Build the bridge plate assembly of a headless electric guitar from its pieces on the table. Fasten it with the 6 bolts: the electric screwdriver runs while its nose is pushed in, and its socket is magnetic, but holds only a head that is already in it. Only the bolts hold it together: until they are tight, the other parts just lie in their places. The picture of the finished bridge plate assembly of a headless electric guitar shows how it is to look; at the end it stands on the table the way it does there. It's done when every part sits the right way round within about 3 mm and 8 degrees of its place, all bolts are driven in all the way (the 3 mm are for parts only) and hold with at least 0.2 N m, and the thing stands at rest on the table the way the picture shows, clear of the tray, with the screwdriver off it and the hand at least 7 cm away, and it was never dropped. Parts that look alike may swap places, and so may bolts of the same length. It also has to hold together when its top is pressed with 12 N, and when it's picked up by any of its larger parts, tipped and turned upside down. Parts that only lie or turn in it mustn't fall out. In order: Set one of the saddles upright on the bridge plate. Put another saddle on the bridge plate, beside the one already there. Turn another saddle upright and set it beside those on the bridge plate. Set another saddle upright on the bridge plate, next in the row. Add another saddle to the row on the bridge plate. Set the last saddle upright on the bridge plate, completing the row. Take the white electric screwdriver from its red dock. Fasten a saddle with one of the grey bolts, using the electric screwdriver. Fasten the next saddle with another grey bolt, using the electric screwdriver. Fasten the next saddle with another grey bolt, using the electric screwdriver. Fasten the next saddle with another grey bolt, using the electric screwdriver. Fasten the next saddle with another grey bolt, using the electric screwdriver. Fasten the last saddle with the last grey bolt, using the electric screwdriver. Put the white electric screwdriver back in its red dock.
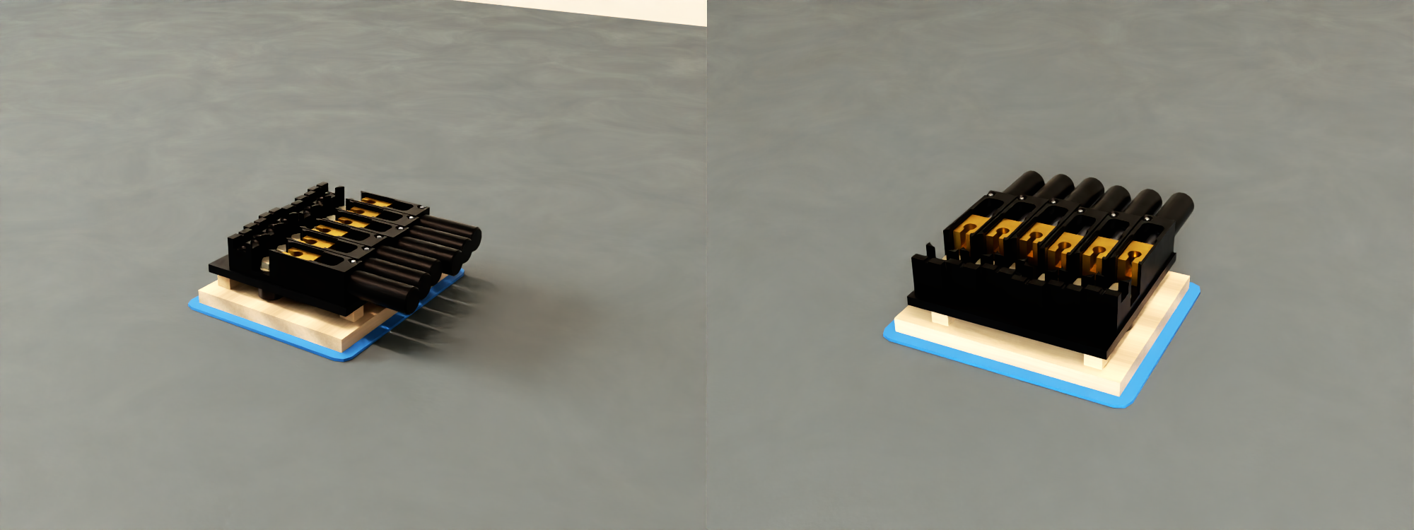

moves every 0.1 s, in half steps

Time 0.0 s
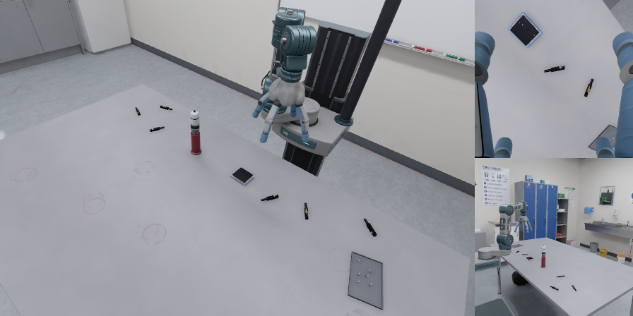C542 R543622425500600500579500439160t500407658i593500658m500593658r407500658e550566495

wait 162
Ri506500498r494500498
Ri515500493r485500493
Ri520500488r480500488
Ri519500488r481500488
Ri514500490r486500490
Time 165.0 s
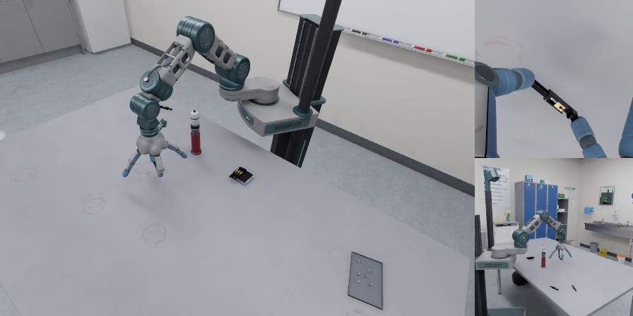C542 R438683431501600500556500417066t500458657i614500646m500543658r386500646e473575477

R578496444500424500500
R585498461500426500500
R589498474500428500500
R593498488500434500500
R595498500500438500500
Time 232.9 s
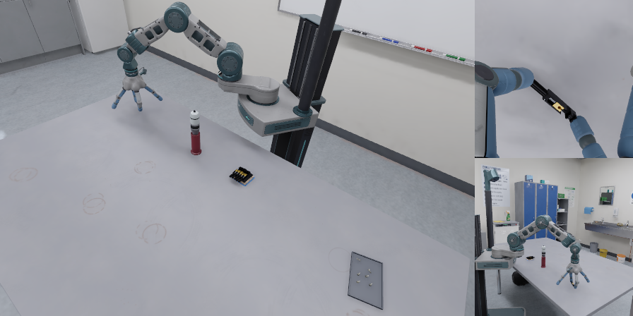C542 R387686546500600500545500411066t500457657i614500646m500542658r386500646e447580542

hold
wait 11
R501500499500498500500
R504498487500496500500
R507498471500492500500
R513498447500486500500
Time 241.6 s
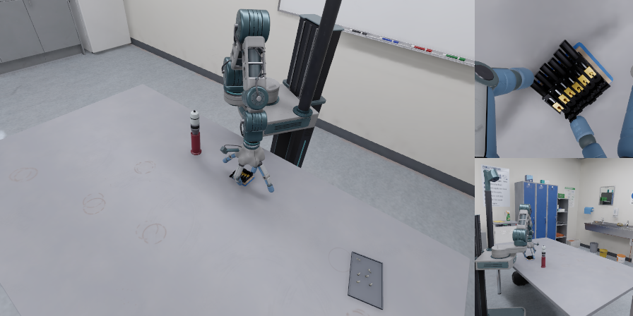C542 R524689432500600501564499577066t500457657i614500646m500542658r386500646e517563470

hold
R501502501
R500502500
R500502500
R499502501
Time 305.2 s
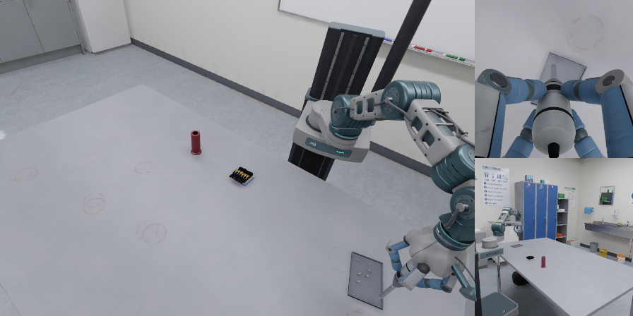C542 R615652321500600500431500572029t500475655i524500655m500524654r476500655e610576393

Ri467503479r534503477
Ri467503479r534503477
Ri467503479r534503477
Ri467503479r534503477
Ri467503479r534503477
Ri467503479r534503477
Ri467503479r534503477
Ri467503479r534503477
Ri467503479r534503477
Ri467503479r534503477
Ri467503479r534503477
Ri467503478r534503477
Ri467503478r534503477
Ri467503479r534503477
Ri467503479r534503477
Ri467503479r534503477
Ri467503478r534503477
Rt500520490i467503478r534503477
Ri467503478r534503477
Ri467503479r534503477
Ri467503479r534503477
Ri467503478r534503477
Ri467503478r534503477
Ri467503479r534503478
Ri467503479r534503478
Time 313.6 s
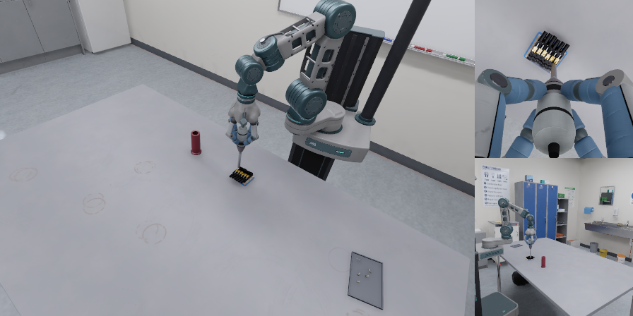C542 R515651442500600500435500576029t500475655i524500655m500524655r476500655e575551465

Ri467503479r534503478
Ri467503479r534503478
Ri467503479r534503478
Ri467503479r534503478
R501500501i467503479r534503478
R500504503i467503479r534503478
R500506503i467503479r534503478
R502508504i467503479r534503478
R502506504i467503479r534503478
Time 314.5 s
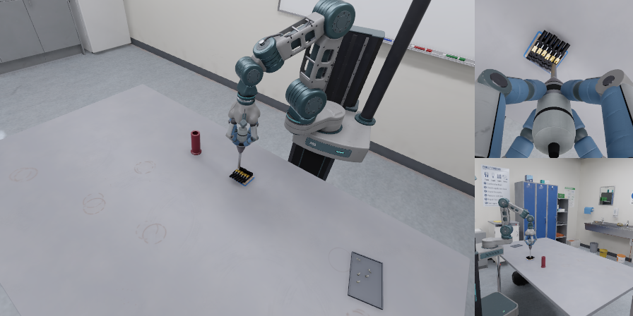C542 R516653443500600500435500576029t500475655i524500655m500524655r476500655e574551464

R500504503i467503479r534503478
Ri467503479r534503478
R500500500i467503479r534503478
R501500499i467503479m500467478r534503478
R501502499i467503479r534503478
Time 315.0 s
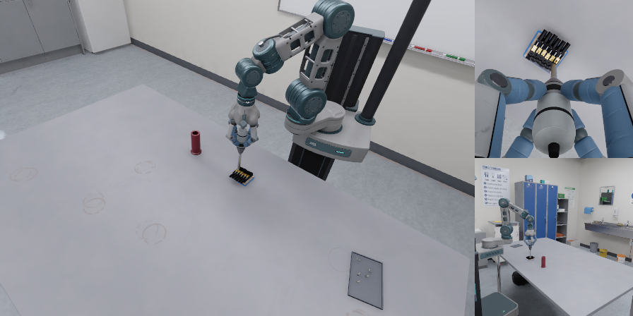C542 R516654443500600500435500576029t500475655i524500655m500524655r476500655e574551464

R500502500i467503479r534503478
R500498500i467503478r534503477
Ri467503478r534503477
R500498500t500520489i467503478r534503477
Ri467503478r534503478
Ri467503479r534503478
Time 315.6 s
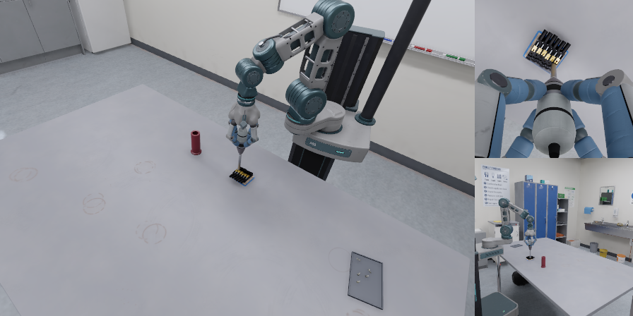C542 R516654443500600500435500576029t500476655i524500655m500524655r476500655e574551464

Ri467503479r534503478
Ri467503479r534503478
Ri467503478r534503478
Ri467503478r534503478
Ri467503479r534503478
Ri467503479r534503478
Ri467503478r534503478
Ri467503478r534503478
Ri467503478r534503478
Ri467503478r534503477
Ri467503478r534503477
Ri467503478r534503478
Ri467503478r534503478
Ri467503478r534503478
Ri467503478r534503478
Ri467503478r534503478
Ri467503478r534503478
Ri467503478r534503478
Ri467503478r534503478
Ri467503478r534503478
R501494501i467503478r534503478
Ri467503478r534503478
R499498501i467503478r534503478
R499502501i467503478r534503478
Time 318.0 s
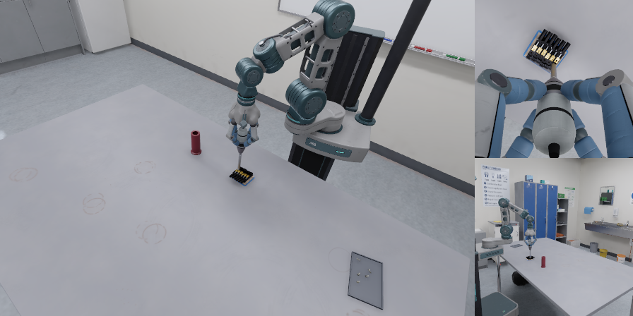C542 R516654443500600500435500576029t500476655i524500655m500524655r476500655e574551464

R500504500i467503478r534503478
Ri467503478r534503478
Rt500520490i467503478r534503478
R500502500i467503479r534503478
Ri467503478r534503477
Ri467503478r534503477
Ri467503478r534503477
Ri467503479r534503478
Ri467503479r534503478
Ri467503478r534503477
Ri467503478r534503477
Ri467503478r534503477
Ri467503478r534503477
Ri467503478r534503477
Ri467503478r534503477
Ri467503479r534503478
Ri467503479r534503478
Ri467503478r534503477
Ri467503478r534503477
Ri467503478r534503477
Ri467503478r534503477
Ri467503478r534503477
Ri467503478r534503477
Ri467503478r534503477
Ri467503478r534503477
R500500500i467503478r534503477
R500496500i467503478r534503477
Ri467503478r534503477
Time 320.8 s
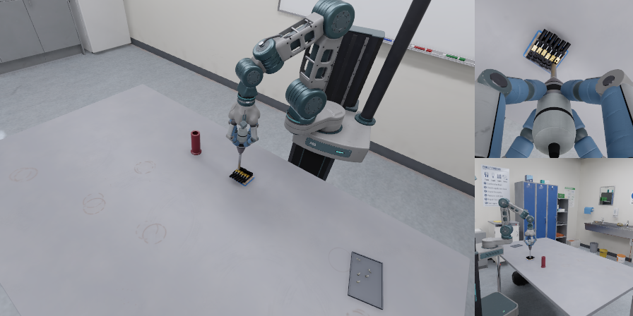C542 R516654443500600500435500576029t500476655i524500655m500524655r476500655e574551464

Ri467503478r534503478
R501500499i467503478r534503477
R501502499i467503478r534503477
R500502500i467503478r534503477
Ri467503478r534503477
Ri467503478r534503477
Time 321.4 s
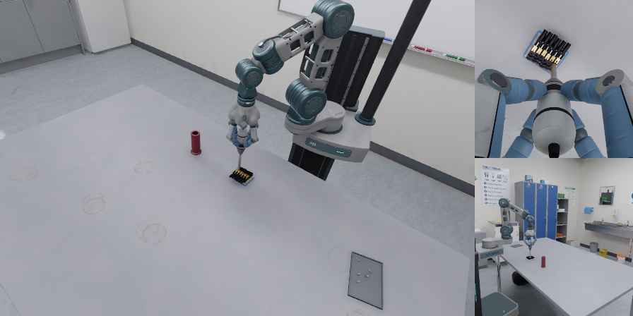C542 R516654443500600500435500576029t500476655i524500655m500524655r476500655e574551464

Ri467503478r534503477
Ri467503478r534503477
Ri467503478r534503477
Ri467503478r534503478
Ri467503478r534503478
Ri467503478r534503477
R500500500i467503478r534503477
R500502500i467503478r534503477
R500504500i467503478r534503478
R500504500i467503478r534503478
R500504500i467503478r534503478
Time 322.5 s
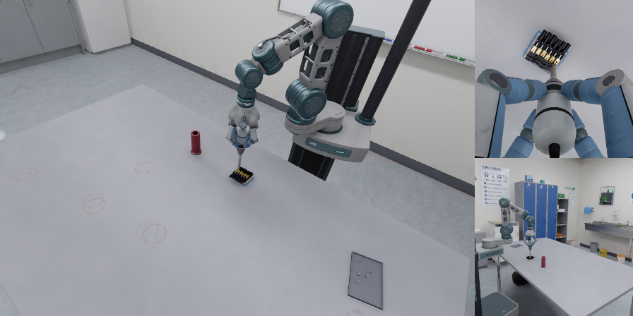C542 R516655443500600499435500576029t500476655i524500655m500524655r476500655e573551464

R500508500i467503478r534503478
Ri467503478r534503478
R501506501i467503478r534503478
R501506501i467503478r534503478
R500506500i467503478r534503478
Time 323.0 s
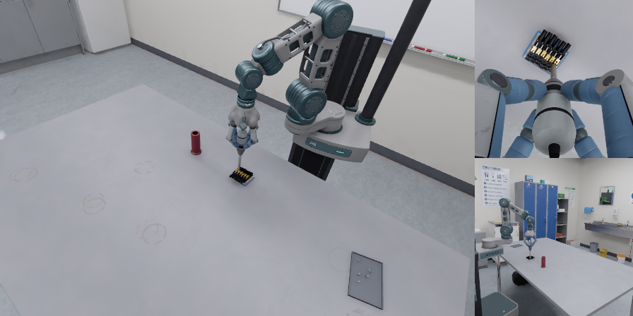C542 R516656443500600499435500576029t500476655i524500655m500524654r476500655e572551464

Ri467503478r534503478
Ri467503478r534503478
Ri467503478r534503478
R501506499i467503478r534503478
Ri467503478r534503478
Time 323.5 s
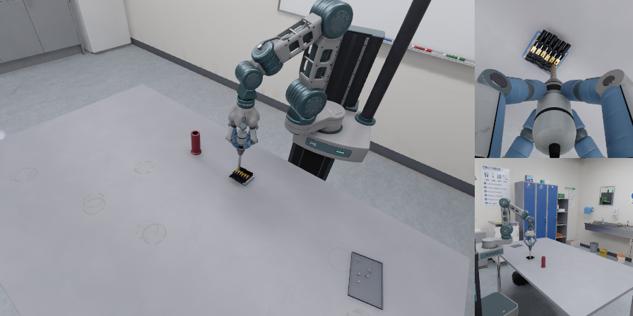C542 R516656443500600499435500576029t500476655i524500655m500524654r476500655e572551464

Ri467503478r534503478
Ri467503478r534503478
Ri467503478r534503478
R501506501i467503478r534503478
Ri467503478r534503478
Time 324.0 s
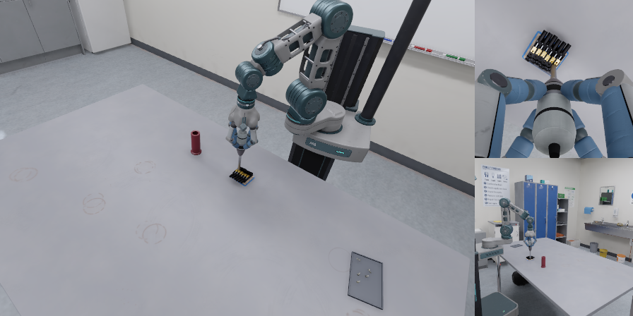C542 R516656443500600499435500576029t500476655i524500655m500524654r476500655e572551464

Ri467503478r534503477
Ri467503478r534503477
Ri467503478r534503478
Ri467503478r534503478
R500506500i467503478r534503478
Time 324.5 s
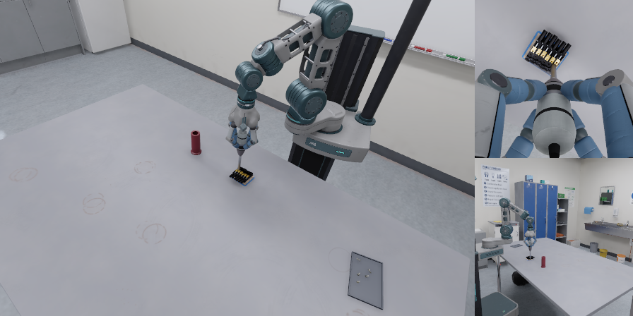C542 R516656443500600499435500576029t500476655i524500655m500524654r476500655e572551464

Ri467503478r534503477
Ri467503478r534503478
Ri467503478r534503478
Ri467503478r534503478
Ri467503478r534503478
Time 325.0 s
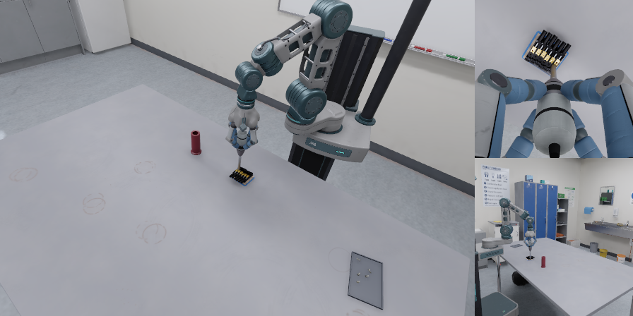C542 R516656443500600499435500576029t500476655i524500655m500524654r476500655e572551464

Ri467503478r534503478
Ri467503478r534503478
Ri467503478r534503478
R500506500i467503478r534503477
Ri467503478r534503477
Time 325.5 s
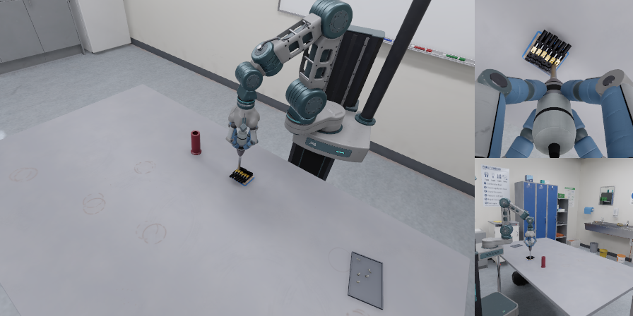C542 R516657443500600499434500575029t500476655i524500655m500524655r476500655e572551464

Ri467503478r534503478
Ri467503478r534503478
Ri467503478r534503478
Ri467503478r534503478
R503506500i467503478r534503478
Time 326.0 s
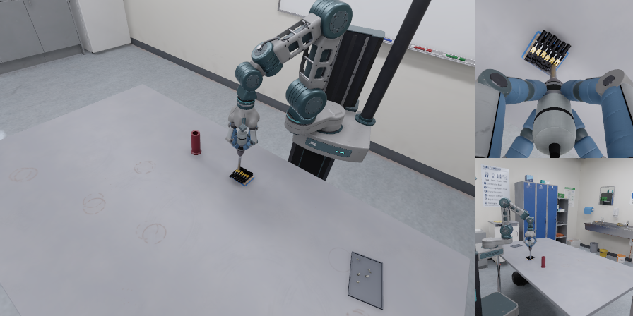C542 R516657443500600499435500576029t500476655i524500655m500524655r476500655e572551463

Ri467503478r534503478
Ri467503478r534503478
Ri467503478r534503478
Ri467503478r534503478
Ri467503478r534503478
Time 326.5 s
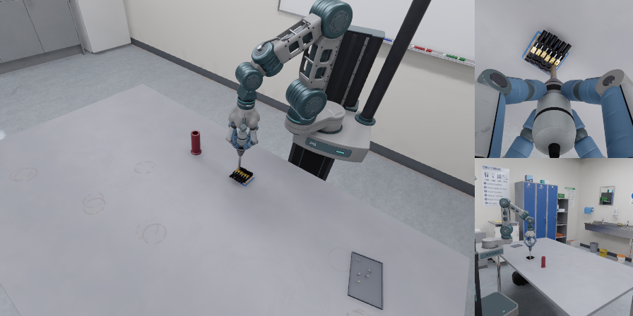C542 R516657443500600499435500576029t500476655i524500655m500524654r476500655e572551463

Ri467503478r534503478
Ri467503478r534503478
Ri467503478r534503478
Ri467503478r534503478
Ri467503478r534503478
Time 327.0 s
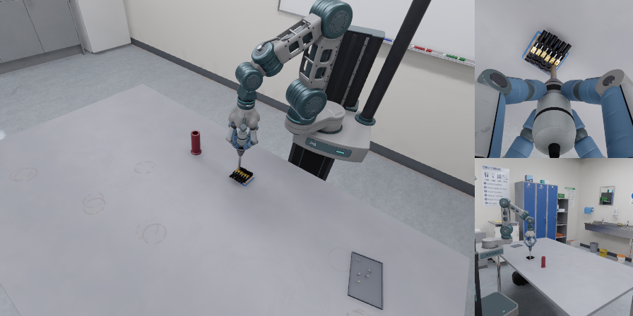C542 R516657443500600499435500576029t500476655i524500655m500524654r476500655e572551463

Ri467503478r534503478
Ri467503478r534503478
Ri467503478r534503478
Ri467503478r534503478
R500504500i467503478r534503478
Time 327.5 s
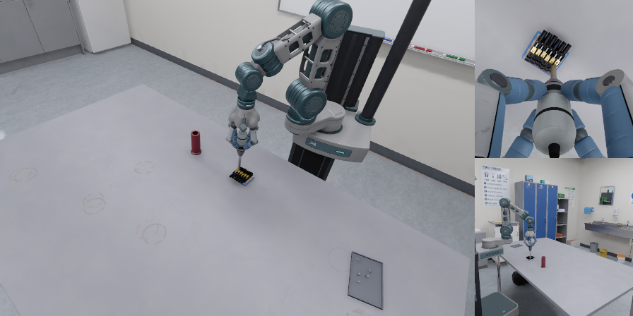C542 R516657443500600499435500576029t500476655i524500655m500524654r476500655e572551463

R500502500i467503478r534503478
R500500500i467503478r534503478
R500498500i467503478r534503478
R500498500i467503478r534503478
R500498500i467503478r534503478
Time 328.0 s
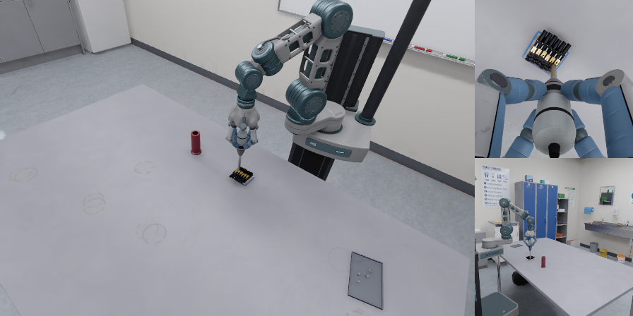C542 R516656443500600500435500576029t500476655i524500655m500524655r476500655e572551464

Ri467503478r534503477
R500498500i467503478r534503477
Ri467503478r534503478
R500496500i467503478r534503478
Ri467503478r534503478
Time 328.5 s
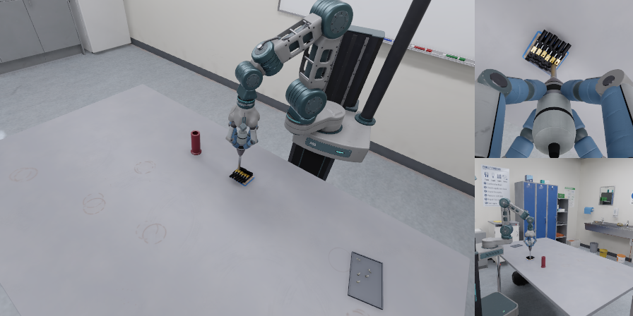C542 R516656443500600500435500576029t500475655i524500655m500524655r476500655e572551464

R500494500i467503478r534503477
Ri467503478r534503477
R500494500i467503478r534503477
R500494500i467503478r534503477
R500494500i467503478r534503477
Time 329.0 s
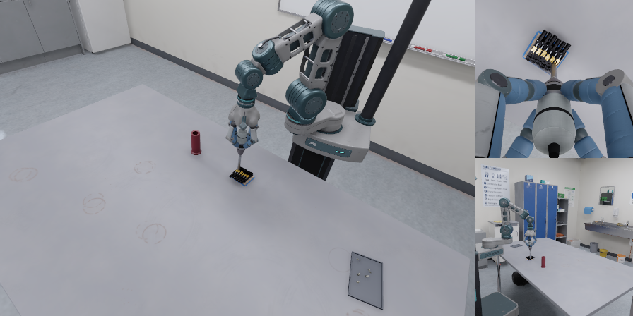C542 R516655443500600499435500576029t500475655i524500655m500524655r476500655e573551464

Ri467503478r534503477
Ri467503478r534503477
Ri467503478r534503477
Ri467503478r534503477
Ri467503478r534503477
